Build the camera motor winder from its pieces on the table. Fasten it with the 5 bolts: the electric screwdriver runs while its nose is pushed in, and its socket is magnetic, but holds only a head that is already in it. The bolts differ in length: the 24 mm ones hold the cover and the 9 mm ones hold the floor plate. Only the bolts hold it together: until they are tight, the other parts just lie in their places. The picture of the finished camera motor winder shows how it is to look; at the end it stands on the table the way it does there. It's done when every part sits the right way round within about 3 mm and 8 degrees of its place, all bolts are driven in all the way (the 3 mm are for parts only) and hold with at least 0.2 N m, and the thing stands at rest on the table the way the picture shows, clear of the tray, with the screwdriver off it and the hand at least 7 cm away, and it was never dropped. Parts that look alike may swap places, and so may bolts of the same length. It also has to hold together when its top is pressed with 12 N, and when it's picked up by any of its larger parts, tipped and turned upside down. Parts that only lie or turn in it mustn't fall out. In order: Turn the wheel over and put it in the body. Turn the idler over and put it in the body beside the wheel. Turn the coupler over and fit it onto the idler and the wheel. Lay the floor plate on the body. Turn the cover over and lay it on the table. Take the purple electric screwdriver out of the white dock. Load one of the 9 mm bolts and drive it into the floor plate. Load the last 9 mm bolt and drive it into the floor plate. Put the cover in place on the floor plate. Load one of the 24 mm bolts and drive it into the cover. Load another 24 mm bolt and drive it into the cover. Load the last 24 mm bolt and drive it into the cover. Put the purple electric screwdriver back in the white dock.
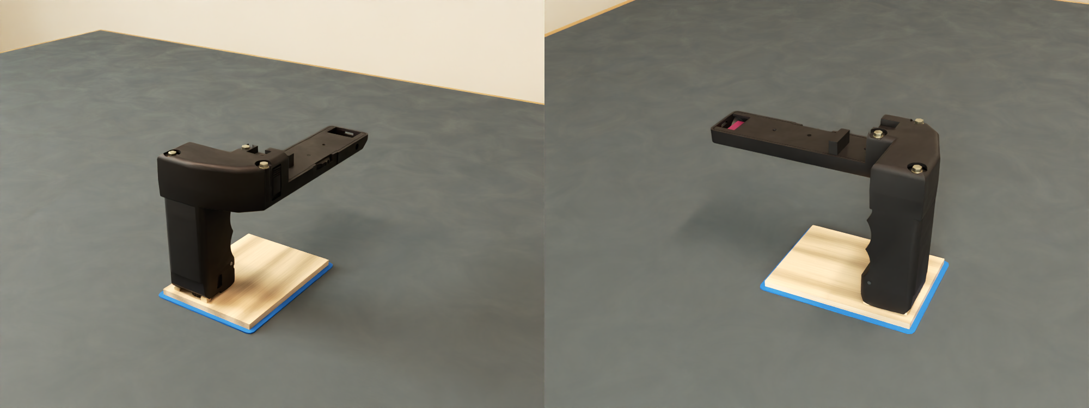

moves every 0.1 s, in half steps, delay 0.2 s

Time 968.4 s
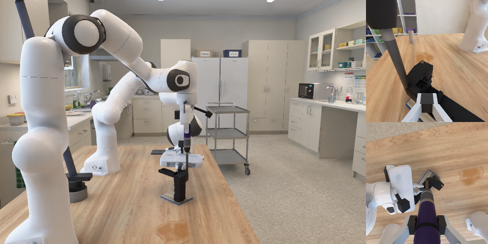C509 R505554527501600499488499401030e421467449 L496599531488526404401500512000e453495636

hold
hold
hold
hold
hold
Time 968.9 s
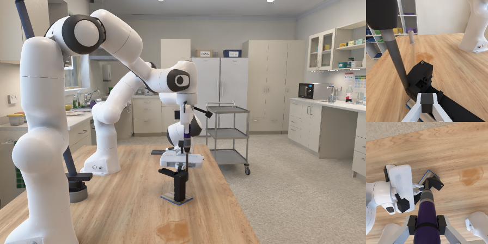C509 R505554527501600499488499401030e421467449 L496599531488526404401500512000e453495636

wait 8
R500506500
R500502500
R500496500
R500492500
R500484500
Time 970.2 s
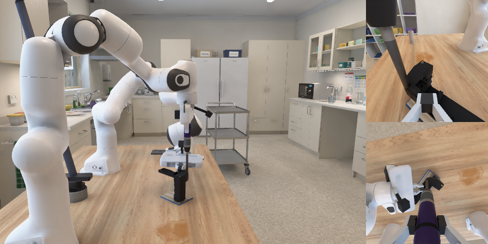C509 R505553527501600499488499401030e421467449 L496599531488526404401500512000e453495636

R500474500
R500464500
R500466500
R500472500
R500480500
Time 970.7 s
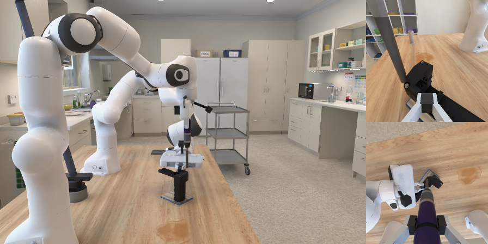C509 R505548527501600499488499401030e419466449 L496599531488526404401500512000e453495636

hold
hold
hold
hold
hold
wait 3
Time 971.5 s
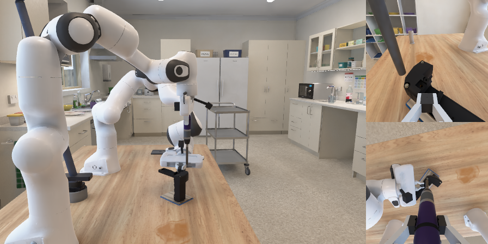C509 R505545527501600499488499401030e418466449 L496599531488526404401500512000e453495636

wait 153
L500496500
L501490502
L502480508504500502500
L503470520509498506500
L503462536513496510500
R500496500 L502460553518494515500
R500490500 L499468567520494518500
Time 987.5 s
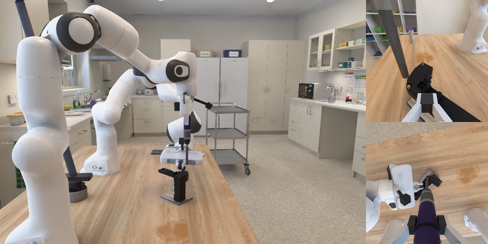C509 R505545527501600499488499401030e418466449 L497595533488528405401497511000e449491635

R501484502 L492482578521492520510
R500474504499500498500 L486496591524490520500
R498464513 L481506599523490519500
R499458529 L478512602523490519500
R500462538 L477516603523488519500
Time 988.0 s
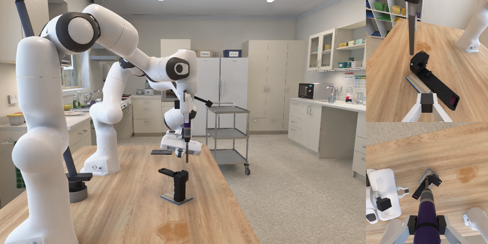C509 R505542527501600499487499401030e417466449 L495588552490544411402479501002e431475629

R499470533 L477516603523488519500
R499478524 L476518602524488516500
R498490513 L473518601524486516500
R500496504 L474516603524486516500
L475516605524484516500
